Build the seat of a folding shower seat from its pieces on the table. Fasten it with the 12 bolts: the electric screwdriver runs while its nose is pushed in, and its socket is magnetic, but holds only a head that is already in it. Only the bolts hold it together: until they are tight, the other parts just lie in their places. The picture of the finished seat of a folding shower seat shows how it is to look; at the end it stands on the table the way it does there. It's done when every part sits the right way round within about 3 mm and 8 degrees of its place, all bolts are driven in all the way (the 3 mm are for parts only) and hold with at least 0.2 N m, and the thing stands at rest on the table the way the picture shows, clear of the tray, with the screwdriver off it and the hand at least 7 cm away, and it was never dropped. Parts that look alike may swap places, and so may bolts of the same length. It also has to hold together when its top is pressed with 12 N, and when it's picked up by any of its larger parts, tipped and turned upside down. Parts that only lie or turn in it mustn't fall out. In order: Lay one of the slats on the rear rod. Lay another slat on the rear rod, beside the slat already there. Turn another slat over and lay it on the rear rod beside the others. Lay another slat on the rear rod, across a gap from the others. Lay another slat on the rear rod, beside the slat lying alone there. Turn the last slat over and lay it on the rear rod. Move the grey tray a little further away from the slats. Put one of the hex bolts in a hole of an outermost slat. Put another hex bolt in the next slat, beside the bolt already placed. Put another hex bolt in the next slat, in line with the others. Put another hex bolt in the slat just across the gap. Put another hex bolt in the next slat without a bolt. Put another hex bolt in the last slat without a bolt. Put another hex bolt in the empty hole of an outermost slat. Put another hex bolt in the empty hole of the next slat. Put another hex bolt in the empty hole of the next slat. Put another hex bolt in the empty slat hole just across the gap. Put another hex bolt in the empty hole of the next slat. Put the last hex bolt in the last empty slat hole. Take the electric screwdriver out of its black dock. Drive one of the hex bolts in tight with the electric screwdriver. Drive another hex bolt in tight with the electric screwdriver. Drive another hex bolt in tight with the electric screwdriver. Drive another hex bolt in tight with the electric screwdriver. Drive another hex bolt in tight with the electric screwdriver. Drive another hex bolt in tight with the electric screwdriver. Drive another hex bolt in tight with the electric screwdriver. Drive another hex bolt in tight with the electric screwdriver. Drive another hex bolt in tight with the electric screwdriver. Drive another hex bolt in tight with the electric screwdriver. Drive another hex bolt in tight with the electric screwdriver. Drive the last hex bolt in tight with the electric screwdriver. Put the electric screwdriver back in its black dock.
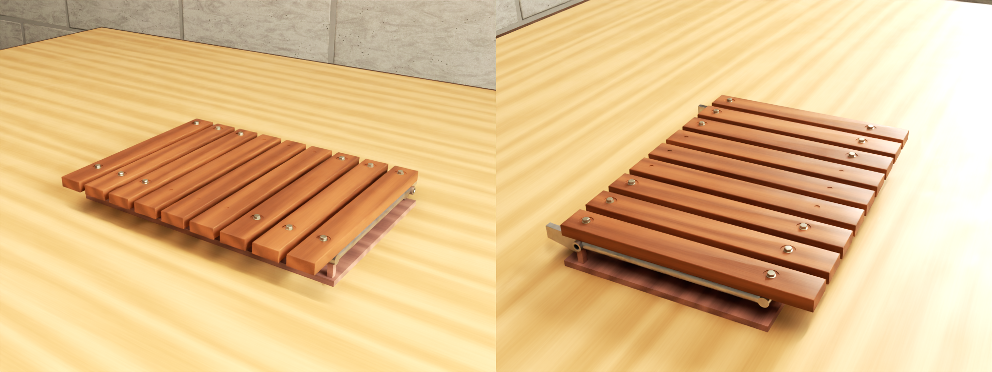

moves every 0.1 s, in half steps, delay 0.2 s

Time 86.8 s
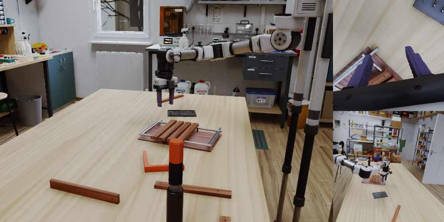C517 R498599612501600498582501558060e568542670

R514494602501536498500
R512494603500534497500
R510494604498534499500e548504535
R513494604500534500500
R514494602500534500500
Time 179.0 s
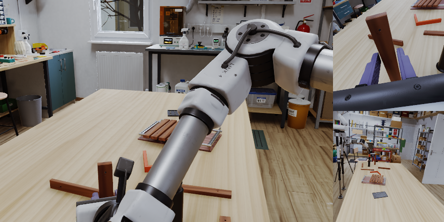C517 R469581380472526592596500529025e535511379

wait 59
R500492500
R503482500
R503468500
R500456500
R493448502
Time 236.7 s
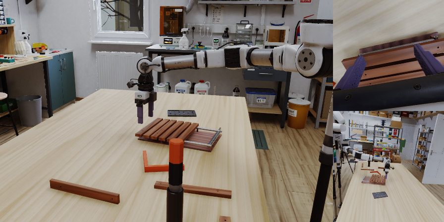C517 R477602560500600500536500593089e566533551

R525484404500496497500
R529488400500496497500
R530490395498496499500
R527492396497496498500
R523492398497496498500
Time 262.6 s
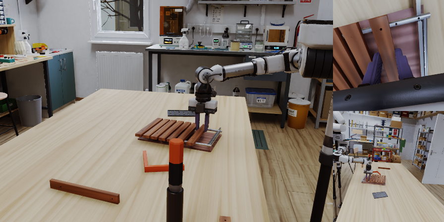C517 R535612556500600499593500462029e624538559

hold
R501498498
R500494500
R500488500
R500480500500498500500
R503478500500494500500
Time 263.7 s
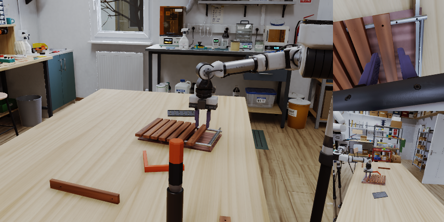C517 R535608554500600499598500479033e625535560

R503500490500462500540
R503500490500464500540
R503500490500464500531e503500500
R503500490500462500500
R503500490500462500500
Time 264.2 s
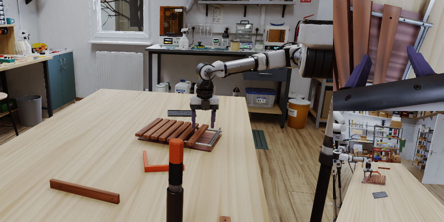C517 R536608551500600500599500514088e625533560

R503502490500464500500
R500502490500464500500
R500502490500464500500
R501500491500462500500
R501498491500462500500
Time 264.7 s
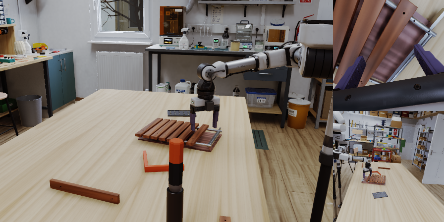C517 R536608549500600500590500544090e624532560

R501498491500464500500
R500498490500464500500
R500500490500464500500
R500500490500462500500
R501500491500462500500
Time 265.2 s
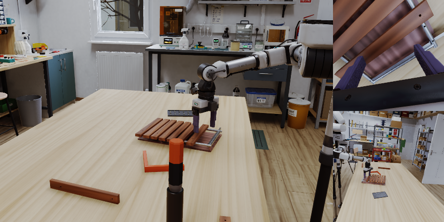C517 R536608546500600500569500573090e624530560

R503500490500464500500
R503502490500468500500e503502500
R500506493500476500500
R501512496500486500500
R501516498500494500500
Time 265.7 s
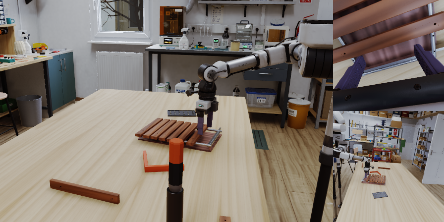C517 R537608544500600500542500591090e624529560

R500516500
R500514500
R500510500
hold
hold
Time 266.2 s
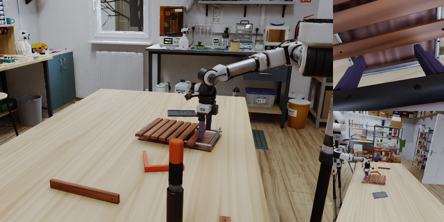C517 R537612543500600500538500593090e623531560

R502500501
hold
R500500500
hold
hold
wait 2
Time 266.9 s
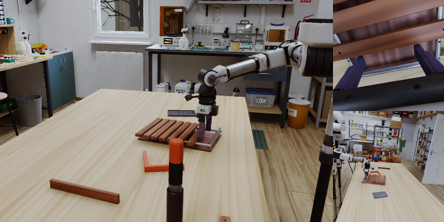C517 R537612543500600500538500593090e623531560

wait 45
R497500500
R495500504
R492500504
R492498504
R493498502
R493498502
R494500501
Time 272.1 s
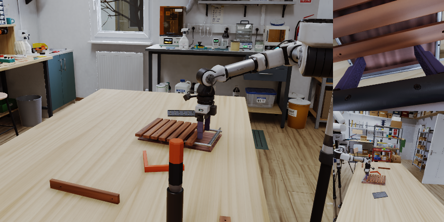C517 R535612544500600500538500593090e622531560

R494500501
hold
R497500500
hold
hold
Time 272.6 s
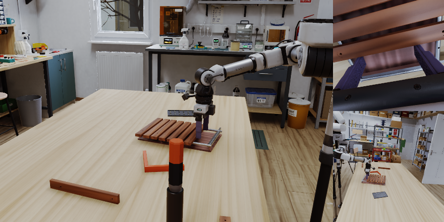C517 R534612544500600500538500593090e621531561

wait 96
R503498500
R504486498
R504474498
R498464493500494500500
R489460485500488500470
R481470471498482499500
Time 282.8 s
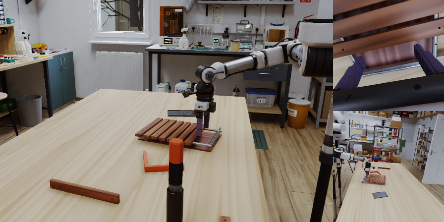C517 R534607544500600500536500593090e621528561

R475482459498474499500
R469492450500466500500
R463496446500464500500
R461498444499462502500
R461498444499462502500e446510500
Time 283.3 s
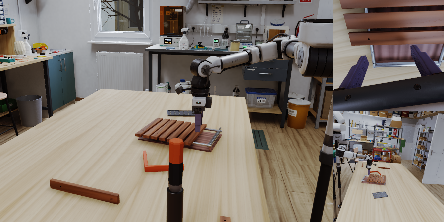C517 R527602533500600500511500599064e611525562

R463500443500462500500
R463500443500464500500
R466498445500464500500
R466498448500462500500
R465500447500462500500
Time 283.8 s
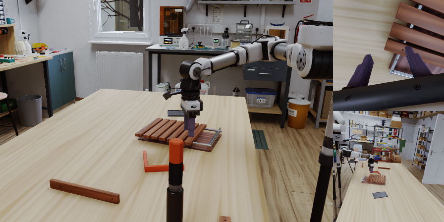C517 R517602517500600500476500597060e595527561

R460502446500464500500
R463504446499464502500
R466502445499462502500
R465500447500462500500
R462500447500462500500
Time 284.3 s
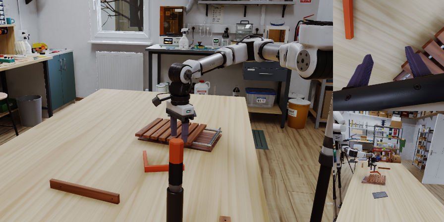C517 R506602501500600500441500581060e578527557

R460500446500464500500
R459502448500464500500
R460502446500462500500
R461500444499462502500
R464498444499462502500
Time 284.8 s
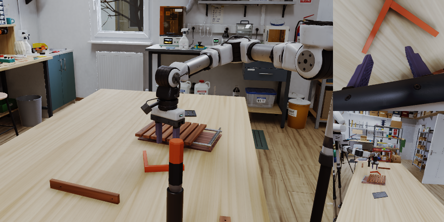C517 R497602488501600500419500558060e562527549

R466498445500464500500
R467498444500464500500
R465500442500462500500
R463500443500462500500
R461502444499462502500
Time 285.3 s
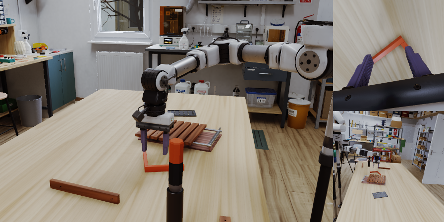C517 R486602472501600500403501523060e547528539

R461502444499462502500
R463500446500464500500
R465496447500464500500
R465496447500462500500
R465498447499462502500
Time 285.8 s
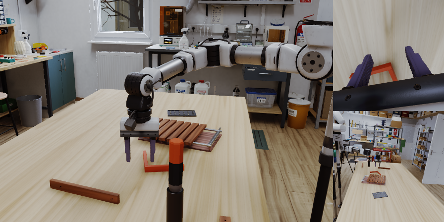C517 R476602457501600500401501488060e535529526

R463502446499464502500
R460502446500464500500
R460500446500462500500
R462498447499462502500
R463498446499462502500
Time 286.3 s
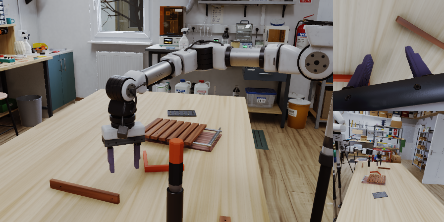C517 R467602444501600500410501457060e526530511

R463498446500464500500
R465498447502464501500
R465498447500462503500
R463498446499462502500
R461500444500464500500
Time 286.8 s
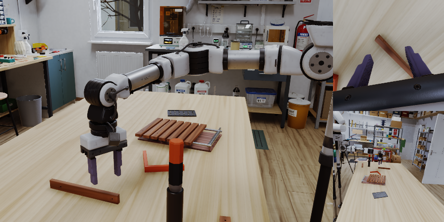C517 R457601429500600500430500428060e520530493

R461500444500464500500
R462502447499464502500
R465502452499466502500
R474502464500474503500
R483502475500484503500
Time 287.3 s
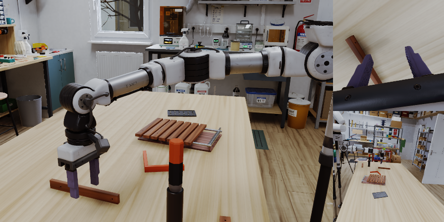C517 R446602414501600499460500408060e517532471

R492500487500492500500
hold
hold
hold
hold
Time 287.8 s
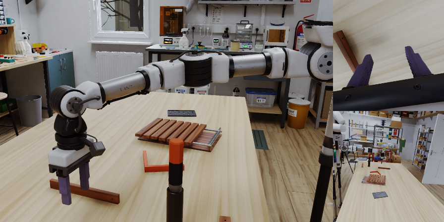C517 R444602412501600500465500406060e517533464

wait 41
R501502506500500500460
R503504517500500500460
R507508535500500500460
R514514555
R520520574500500500470
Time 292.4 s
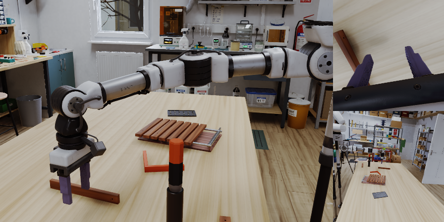C517 R445602414500600500465500406056e517533469

R521522583
R521524577
R516524563
R510526544
R502526524
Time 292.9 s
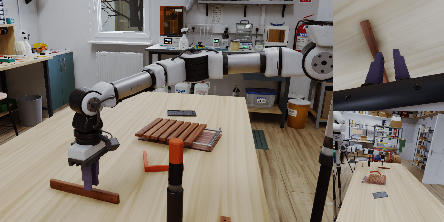C517 R450609435500600500465500406019e520535491

R501528508
R502526504
R504520505
R503510510
R505504511
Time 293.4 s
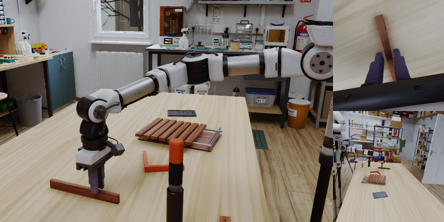C517 R451615439500600500465500406019e520538494

R505502511
R503502510
R501500508
R502500504500500500527
hold
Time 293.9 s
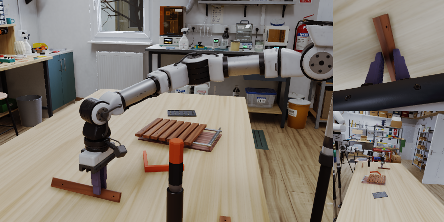C517 R452616441500600500465500406019e521538496

hold
hold
hold
hold
hold
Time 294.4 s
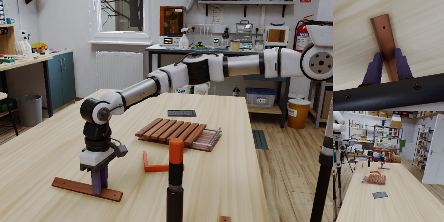C517 R452616442500600500465500406038e521538497

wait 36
R500502500
R502504501
R500508503
R502510504
R502512504
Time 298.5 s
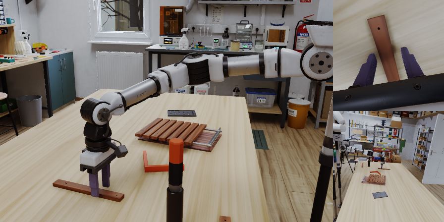C517 R452617442500600500465500406046e521538497

R502510504
R502506504
hold
R502502501
R500502500500500500460
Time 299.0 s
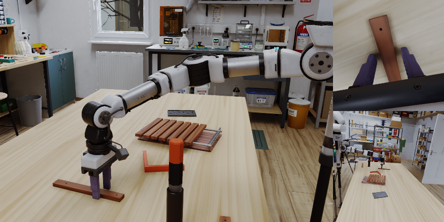C517 R453619443500600500465500406046e522539497

R500500500500500500460
R500500500500500500460
hold
R500500500500500500460
hold
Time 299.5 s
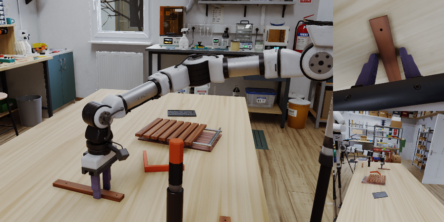C517 R453619443500600500465500406026e522539498

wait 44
R500498500
R500492500
R498482499
R500468500500502500500
R505458504500506500500
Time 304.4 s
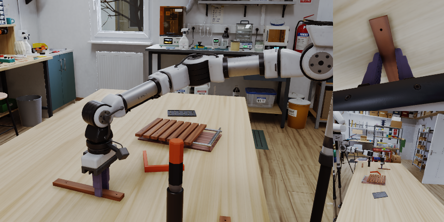C517 R453617442500600500465500406025e522538498

R509460511500512500500
R514466518500520500500
R519476524500530500500
R523482529500536500500
R524488532500538500500
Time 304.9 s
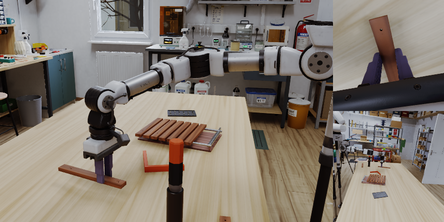C517 R456608446500600500451500413025e523533504

R525488533500538500500
R525490533500538500500
R525490533498538499500
R524490532498538499500
R523490529500536500500
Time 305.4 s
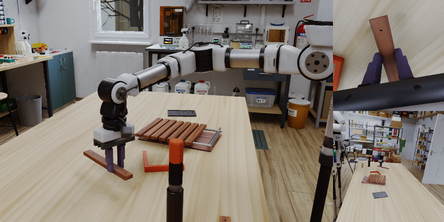C517 R463605456500600499421499439025e529530516

R525490531501536498500
R525492531501538498500
R525496531500538500500
R525500531500538500500
R525502531500538500500e525506533
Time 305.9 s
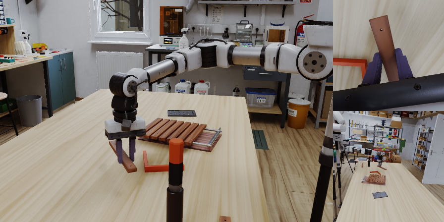C517 R469603463500600500406500466025e534528525

R525502531500538500500
R526500532500538500500
R524496532500538500500
R526498532500536500500
R526498529501536498500
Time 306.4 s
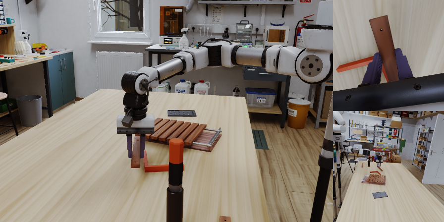C517 R477603472500600499400500506025e541528533

R526498529500538497500
R525500531498538499500
R526500532500538500500
R526500532500538500500
R525500531500538500500
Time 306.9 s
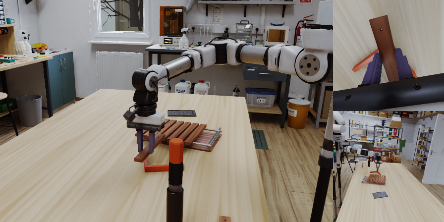C517 R483603480500600499407500537025e549527540

R523500529501538498500e529504521
R525500531501538498500
R526498532500536500500
R525496531500536500500
R526500529500538500500
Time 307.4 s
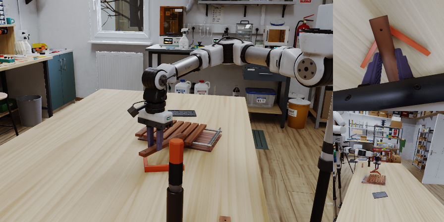C517 R490602488500600499426500567025e557527547

R526500532500538500500
R525498533501538498500e536502522
R524498532501538498500
R523500529500538500500
R526500529500538500500
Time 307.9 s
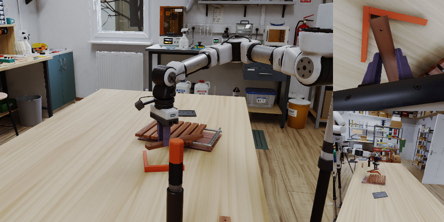C517 R497602497500600500457500591025e567527552

R527498527500536500500
R527500527500536500500
R526500529500538500500
R526500532501538498500
R526500532501538498500e539504514
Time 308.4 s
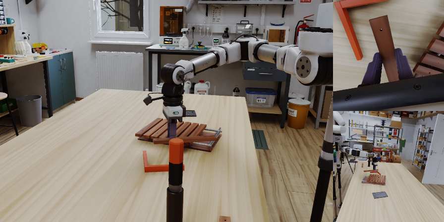C517 R504602505499600500492500600025e576526556

R526500532500538500500
R524500532500538500500
R521500533500538500500
R521502533500538500500
R522500534500538500500
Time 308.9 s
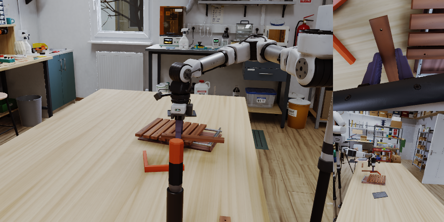C517 R511602514500600500528500596025e587526559

R524498532500536500500
R525498531500536500500e537504507
R526500532501538498500
R526502532501538498500
R526504529500538500500
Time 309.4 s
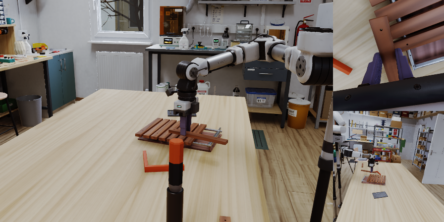C517 R517602522500600500556500583025e597526561

R526500529500538500500
R528498530500538500500
R526498532500538500500
R526498532500538500500
R525498531498538499500
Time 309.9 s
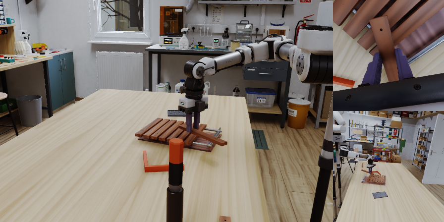C517 R525602531500600500584500554025e607526562

R523498529500538500500e534506500
R525498531500536500500
R528500530500536500500
R528502530500538500500
R524498532501538498500
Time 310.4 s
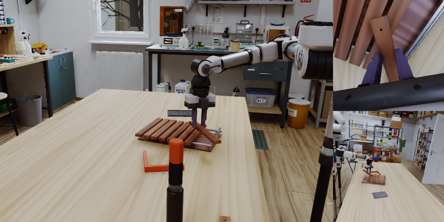C517 R532602539500600500598500522025e617526561

R524496532501538498500
R526496532500538500500
R526498532500538500500
R525500531500538500500
R523502529500536500500
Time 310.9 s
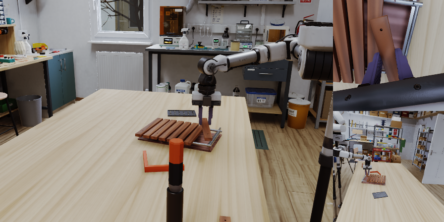C517 R539601547500600500599500486025e626526560

R521504525500532500500
R517510520500524500500
R512518514500516500500
R505524506500508500500
R500524500
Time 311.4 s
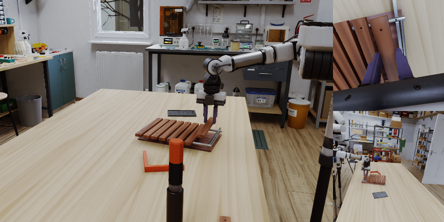C517 R543604553500600500593500464025e632527559

R498518499
R500510500
hold
hold
hold
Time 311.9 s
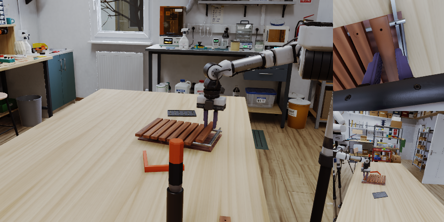C517 R543608553500600500593500463025e631529559

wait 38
R500502500
R500504500
R500506500
R500508500
R500510500
R501512498
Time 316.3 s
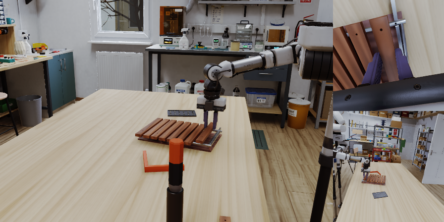C517 R543609553500600500593500463025e631529559

R501512498
R500508500e503514500
R499506502
R498504499
R498502499
